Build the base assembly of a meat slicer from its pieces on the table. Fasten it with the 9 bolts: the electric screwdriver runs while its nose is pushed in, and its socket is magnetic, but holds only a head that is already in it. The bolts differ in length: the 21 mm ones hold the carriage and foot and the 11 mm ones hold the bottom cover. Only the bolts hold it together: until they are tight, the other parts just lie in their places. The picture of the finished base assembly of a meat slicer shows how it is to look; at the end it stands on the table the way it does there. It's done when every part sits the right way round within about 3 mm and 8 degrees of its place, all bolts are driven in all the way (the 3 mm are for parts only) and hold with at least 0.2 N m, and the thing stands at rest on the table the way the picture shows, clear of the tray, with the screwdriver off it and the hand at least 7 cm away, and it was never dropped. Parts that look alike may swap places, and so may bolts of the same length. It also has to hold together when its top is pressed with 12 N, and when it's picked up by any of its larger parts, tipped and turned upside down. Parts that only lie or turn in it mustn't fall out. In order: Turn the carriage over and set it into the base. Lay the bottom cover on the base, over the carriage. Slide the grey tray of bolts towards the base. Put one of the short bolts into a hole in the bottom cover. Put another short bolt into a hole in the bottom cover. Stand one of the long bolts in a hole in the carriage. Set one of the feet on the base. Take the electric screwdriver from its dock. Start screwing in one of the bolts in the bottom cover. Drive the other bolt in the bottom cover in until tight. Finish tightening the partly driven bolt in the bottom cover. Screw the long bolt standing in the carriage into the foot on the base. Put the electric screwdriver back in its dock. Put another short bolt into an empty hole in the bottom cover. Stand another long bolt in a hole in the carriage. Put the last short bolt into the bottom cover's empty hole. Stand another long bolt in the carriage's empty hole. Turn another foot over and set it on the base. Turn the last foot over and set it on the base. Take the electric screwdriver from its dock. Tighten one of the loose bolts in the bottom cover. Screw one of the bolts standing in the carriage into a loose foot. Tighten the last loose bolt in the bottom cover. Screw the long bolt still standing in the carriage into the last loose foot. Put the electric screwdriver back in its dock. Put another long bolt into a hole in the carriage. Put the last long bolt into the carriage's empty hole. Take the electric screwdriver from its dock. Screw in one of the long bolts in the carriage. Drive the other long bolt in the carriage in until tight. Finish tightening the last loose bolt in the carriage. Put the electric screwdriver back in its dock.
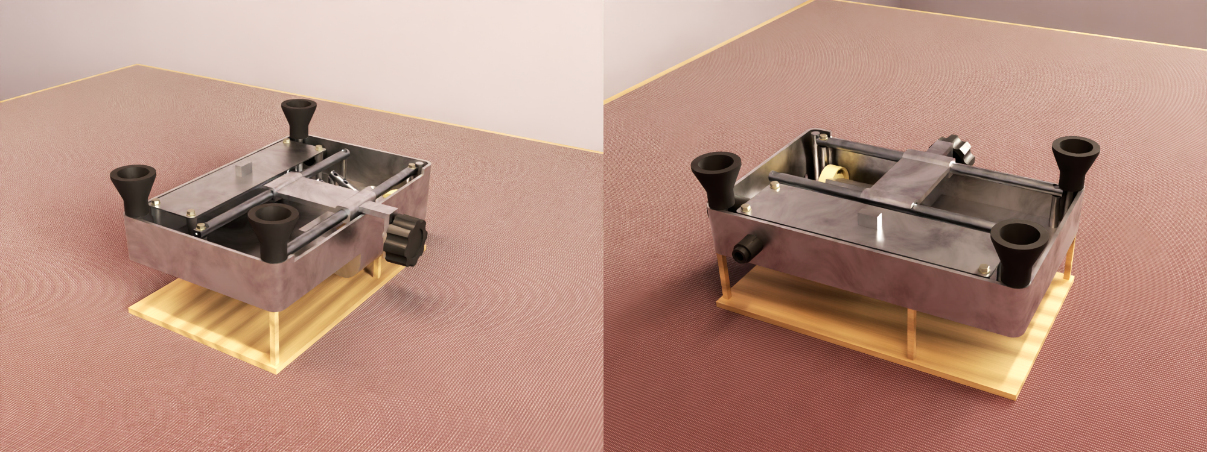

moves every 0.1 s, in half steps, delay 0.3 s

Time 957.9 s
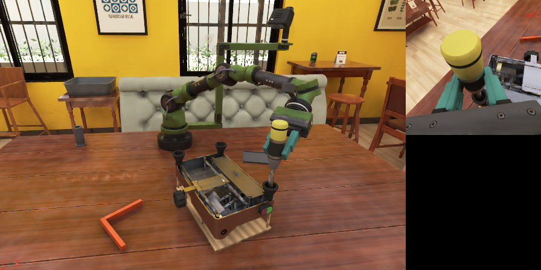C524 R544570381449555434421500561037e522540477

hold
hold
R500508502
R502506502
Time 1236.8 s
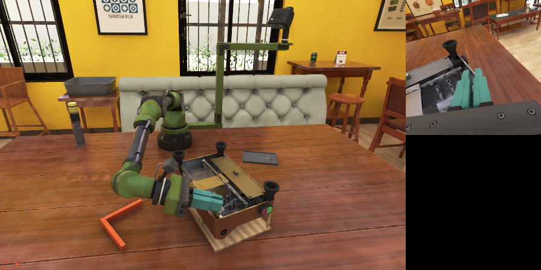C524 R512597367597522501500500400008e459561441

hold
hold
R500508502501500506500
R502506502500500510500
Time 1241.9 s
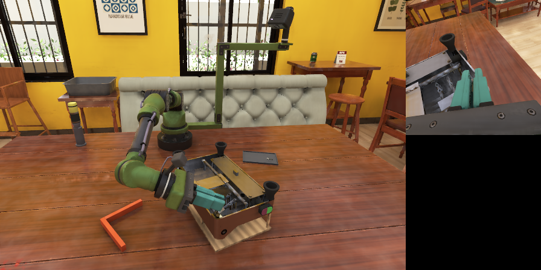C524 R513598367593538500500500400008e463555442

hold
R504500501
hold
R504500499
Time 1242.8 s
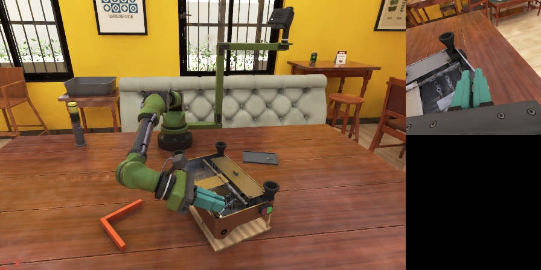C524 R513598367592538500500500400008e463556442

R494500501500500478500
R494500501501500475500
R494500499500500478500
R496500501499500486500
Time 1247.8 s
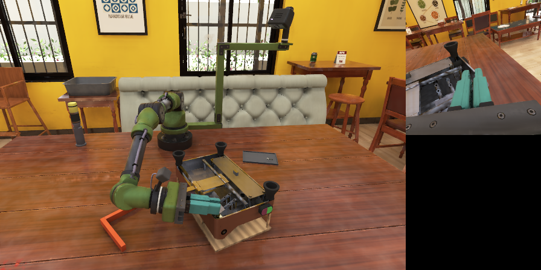C524 R511600367599514501501501400008e458566440

R500500500
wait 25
R500500500500500500514
R500500500500500500509
hold
hold
hold
hold
hold
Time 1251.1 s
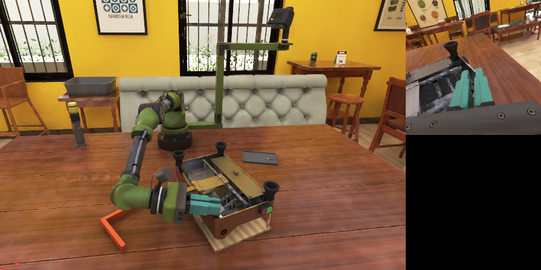C524 R511600367599515501501501400018e458566440

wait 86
R500496500
R498490500
R501484506498496502500
R505478515499490504496
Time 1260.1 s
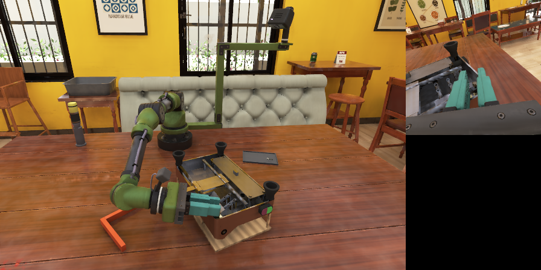C524 R511600367599515501501501400017e458566440

R515474534500478510500
R525474554497466517500
R534480573494454522506
R544488589493442526500
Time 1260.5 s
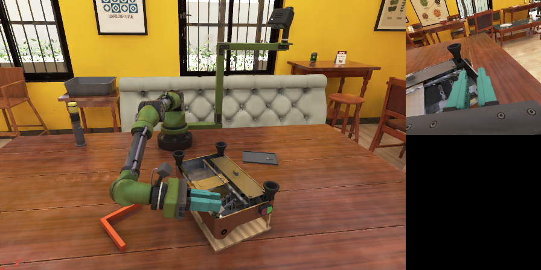C524 R511597368599516504504500400017e458564440

R549498596489434529500
R548502599485432527500
R545506597480434524500
R543508596478434523500
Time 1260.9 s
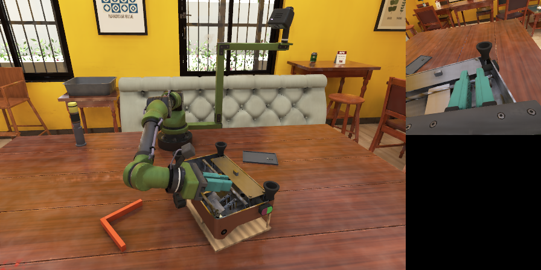C524 R519592384588532535537500407013e466561441

R543512596476432521500
R542512594472432515500
R542512590470432512500
R543514583469432510500
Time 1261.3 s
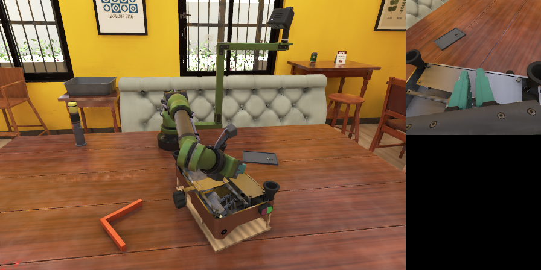C524 R529593405554554565577500436013e481556443

R544516581469434506500
R544518581470434502500
R546520579469436496500
R549520574470436492500
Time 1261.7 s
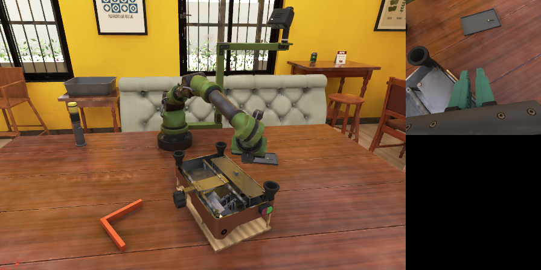C524 R539596424512573567598500483013e495542453

R553522573471436489500
R552524571473436487500
R552524571474438483500
R556526571478438480500
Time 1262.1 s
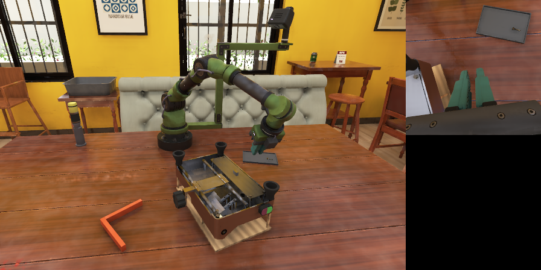C524 R549601442484587546595500533013e504530468

R559530572479438477500
R559534572483438475500
R554534569487444474500
R546532560492452477500
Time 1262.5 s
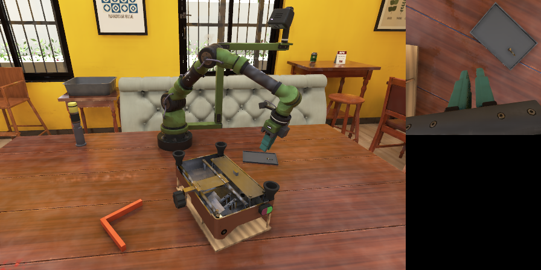C524 R561607458480596518568500574013e508523480

R537524546495464483500
R526516530498476488500
R513510516498486492500
hold
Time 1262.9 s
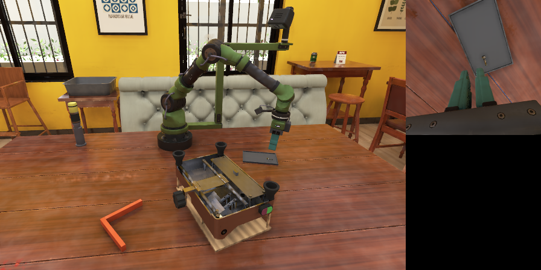C524 R573614473494600501530501595013e510520487

hold
R500498500
hold
hold
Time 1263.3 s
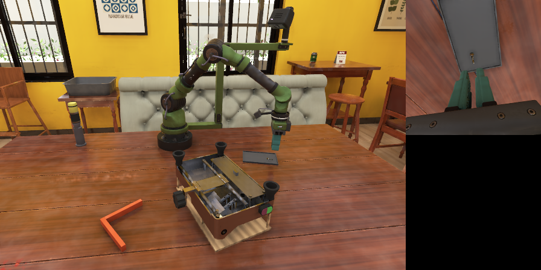C524 R577617477500600499518501598013e510520487

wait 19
R500502500
R496506501
R488514502
R482522503500498500500
R478528504
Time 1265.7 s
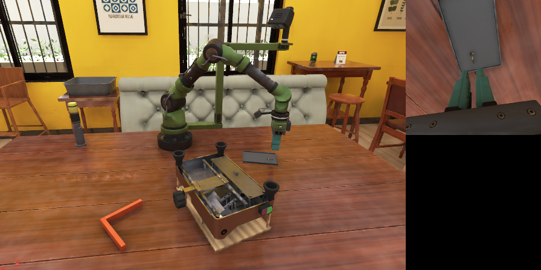C524 R577617477500600499519501598013e510520487

R476530505500498500500
R476530503500498500500
R480528502
R486526503
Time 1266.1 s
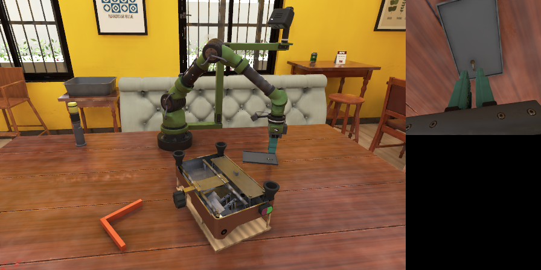C524 R573621478500600499518501598013e510520487

R492522502
R498518500500498500500
R500512500
R500508500
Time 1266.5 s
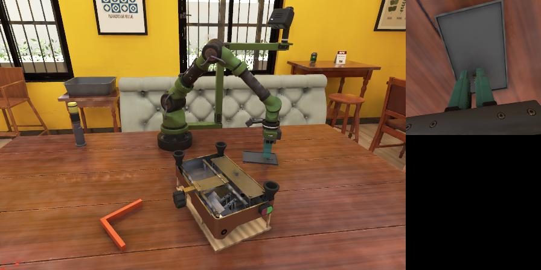C524 R569628478500600499517501599013e510520486

hold
hold
R500498500500500500487
hold
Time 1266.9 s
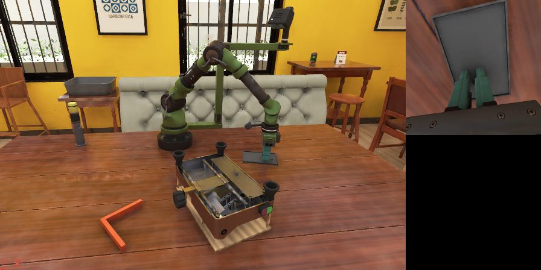C524 R569631478500600499516501599013e511522485

R500500500
hold
hold
hold
hold
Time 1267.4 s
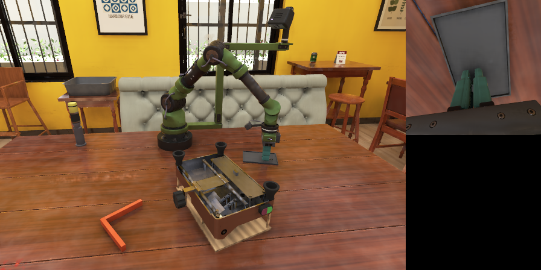C524 R569631478500600499516501599009e511522486

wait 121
R500496500
R500488500
R495472497500500502500
R488454492501500506500
R479434486502502510500
R470420479503502516500
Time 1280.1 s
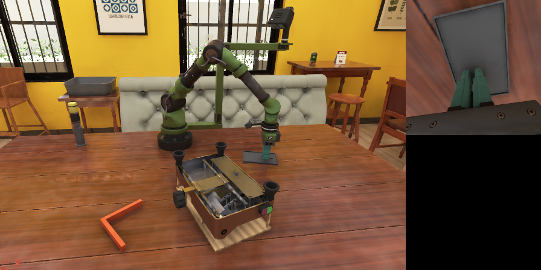C524 R568629478499600499516501599008e510521486

R458414473504502522500
R449414467505502526500
R441416460505502527500
R434420456504502532500
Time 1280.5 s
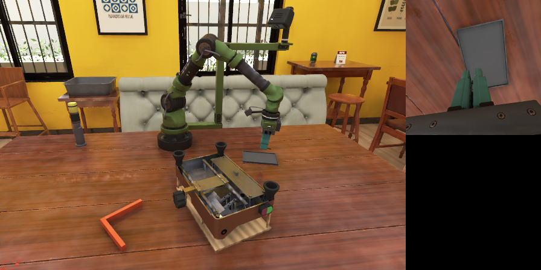C524 R563613475490600501517500599008e504516488

R428428453505504536500
R423436450508504539500
R418444446508504541500
R414452443508504543500
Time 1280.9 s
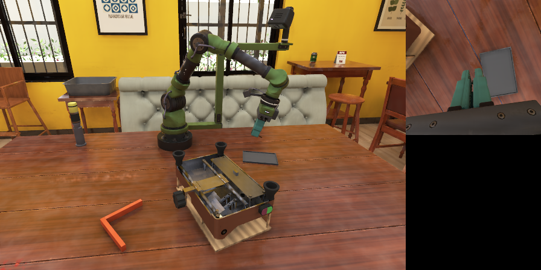C524 R549595466470595505519500598008e499512489

R411464438509504545500
R410478434509502545500
R410494436509502545500
R413508437511504545500
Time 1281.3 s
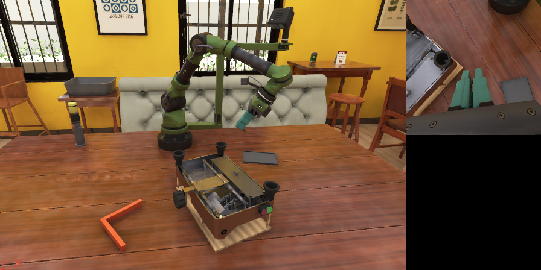C524 R531583454443581513522500598008e500514486

R420526442510502541500
R429544450507502537500
R443552460506502529500
R460552471504500520500
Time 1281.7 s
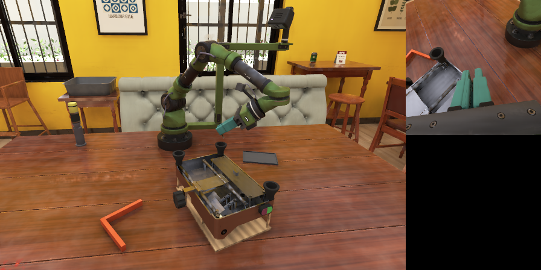C524 R512582441421557521525500597008e504520480

R474542481502500512500
R486528490501500506500
R495514497500500502500
R500506500
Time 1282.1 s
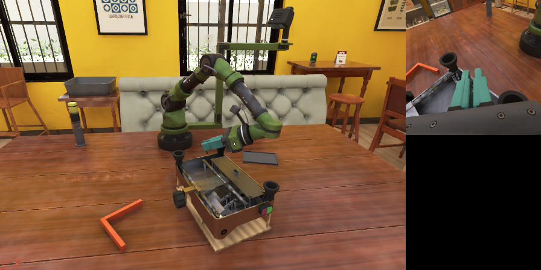C524 R500593433411539524526500596008e509530472

hold
hold
hold
hold
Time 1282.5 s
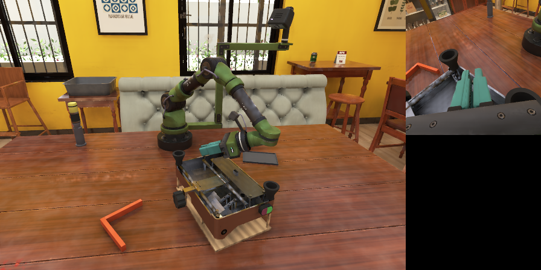C524 R499596432411538524527500596008e509533469

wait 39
R498502500e493500493
R496504501
R496506501
R500506500
R500508500
R500508500
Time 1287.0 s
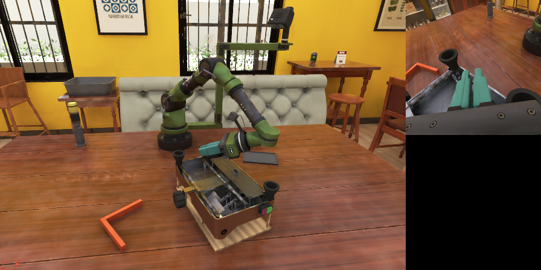C524 R499597432411538524526500596008e508533468

R498504500
hold
R498500500
R498500500500500502500
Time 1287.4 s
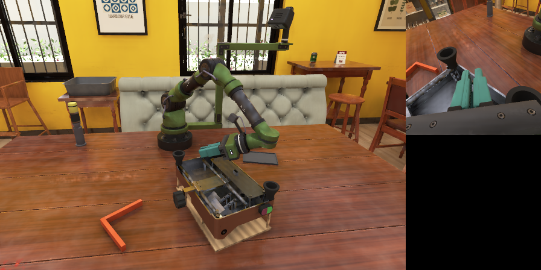C524 R499598432411538524526500596008e508533468

R500502500501500504500
R502502500501500506500
R504502499501500506500
R504502501501500504500
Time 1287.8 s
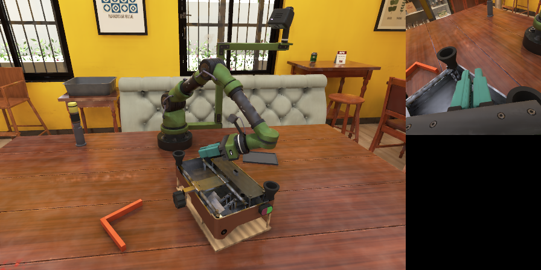C524 R498598432410537524526500596008e508533468

R502502502500500502500
R500500500
hold
hold
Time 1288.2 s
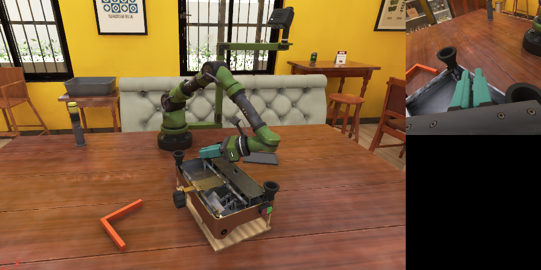C524 R499599432409533525527501596008e511536468

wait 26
R502500502
hold
R502500502502500502500
R502500502
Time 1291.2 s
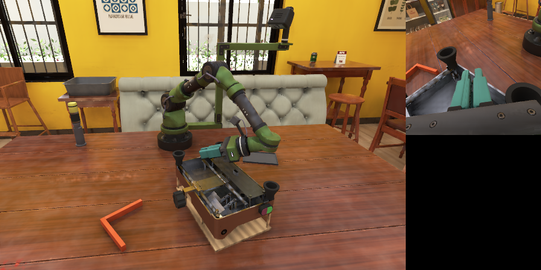C524 R499599432409533525527501596008e511536468

R502500502500500500500
hold
hold
hold
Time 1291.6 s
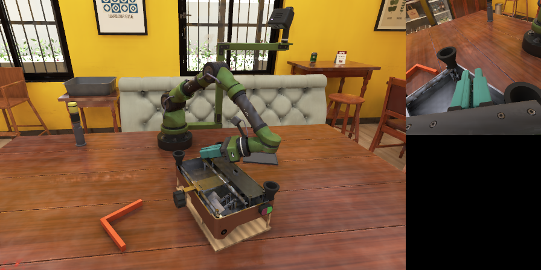C524 R499599433409532525526500596008e511536468

hold
hold
hold
hold
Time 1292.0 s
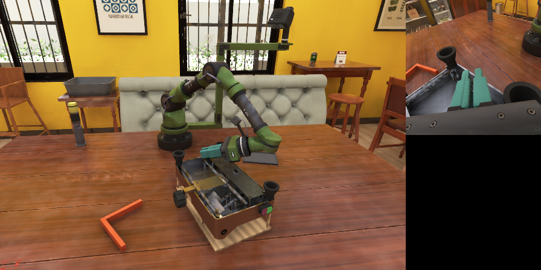C524 R500599433409533525526500596008e511536468

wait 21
R500500500500500500514
R500500500500500500509
hold
hold
hold
hold
hold
hold
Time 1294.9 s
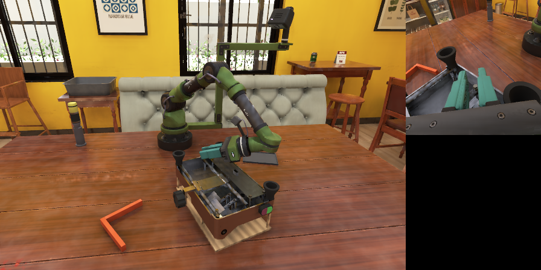C524 R500599433409533525526500596019e511536468

hold
hold
hold
hold
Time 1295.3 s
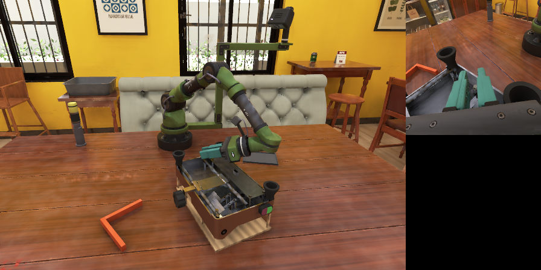C524 R500599433409533525526500596017e511536468

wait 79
R502494500
R500486502
R493478503500502500500
R479470508500504498540
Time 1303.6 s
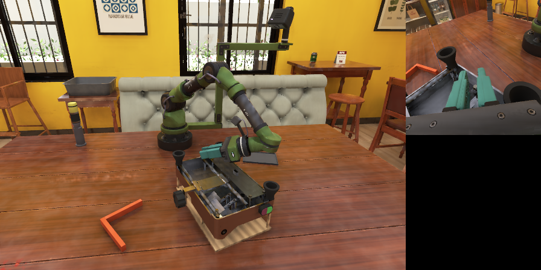C524 R500599433409533525526500596017e511536468

R461466520500508498540
R444466527500510498540
R427470534499514496540
R414474541499516496540
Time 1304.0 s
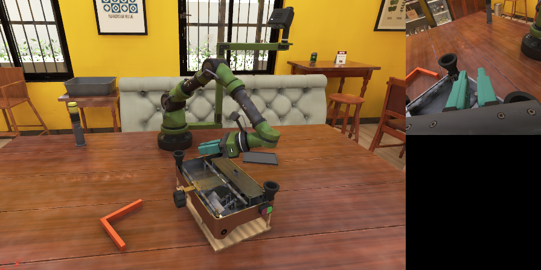C524 R498594434409533526528500596017e510532470

R410480542497516496539
R408484542497518496500
R406486542499518496500
R406486542499516496500
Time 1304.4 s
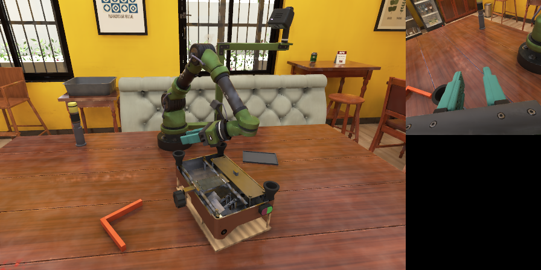C524 R482587441413536535537500593041e498520474

R406488541497518496500
R408492540497518494500
R408492542497518496500
R408492542497516496500
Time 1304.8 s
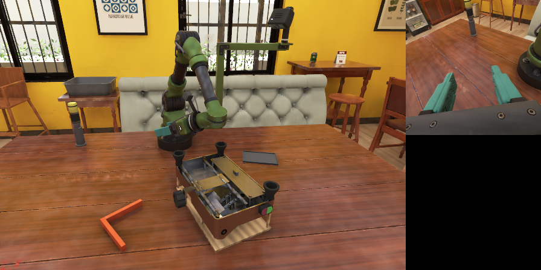C524 R461584451419539545549500587066e485511480

R406492541497516496500
R406494541497518496500
R406494542497518496500
R408496542497516496500
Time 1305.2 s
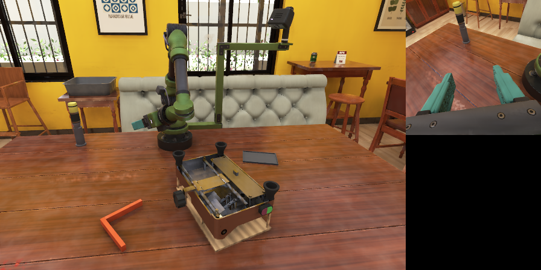C524 R441582461428543554560500580066e475506487

R408500542497516496500
R408502540498516498500
R408502540496516499500
R408504540495516497500
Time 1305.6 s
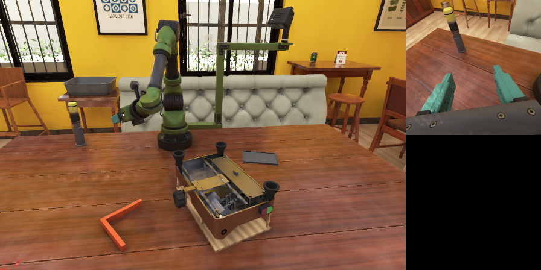C524 R420581470437546563571500571066e468504492

R408506540495516497500
R406508539496516499500
R406510539498516498500e456516474
R408512538498516498500
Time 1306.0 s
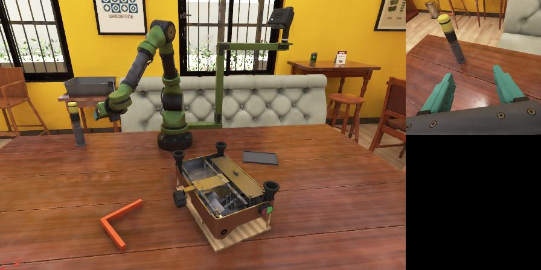C524 R400582480447550569579500561066e462504492

R408516538496514499500
R410520538496514499500
R421520534496514499500
R434518527496510499500
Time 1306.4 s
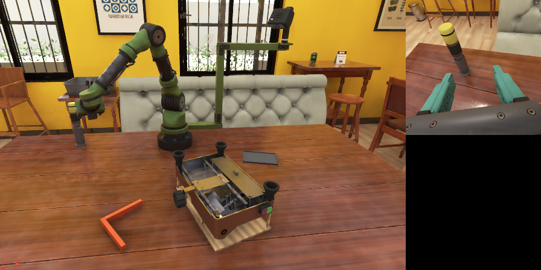C524 R380584489458552574587500549066e452508486

R452512517498506498500
R469508510498504500500
R487504505
R496500501500500500500
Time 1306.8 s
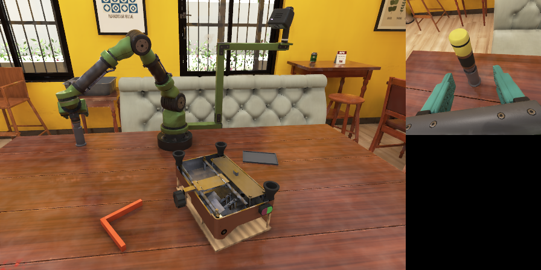C524 R362589497467555576592500540066e441514480

hold
hold
hold
hold
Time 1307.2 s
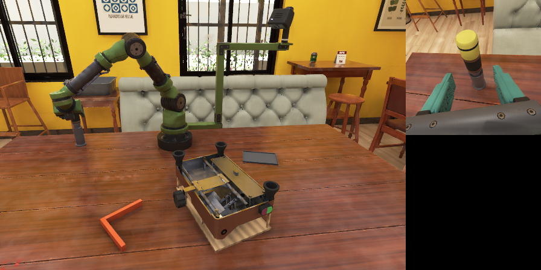C524 R358590499469556577593500538066e438516479

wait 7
R499504504
R496508511
R492514520
R488522531
R483528538
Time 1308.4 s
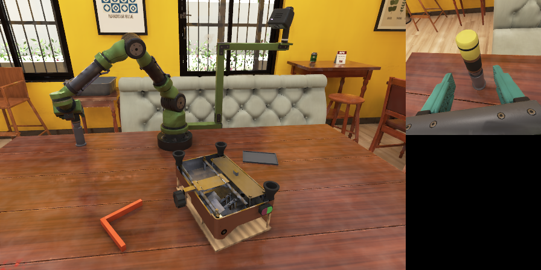C524 R358590500469556577592500538066e437516479

R483530540
R484526536
R487518527
R492512520
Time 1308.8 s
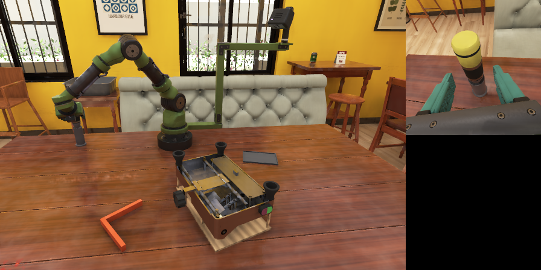C524 R355595507469556577592500538066e434517480

R496508511
R497504507
hold
hold
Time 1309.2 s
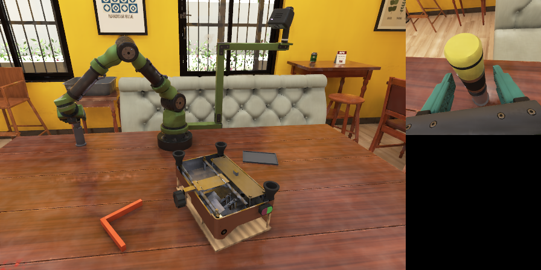C524 R353599512469556577593500538066e431519480

R500500500500500500460
R500500500500500500460
R500500500500500500460
R500500500500500500460
R500500500500500500460
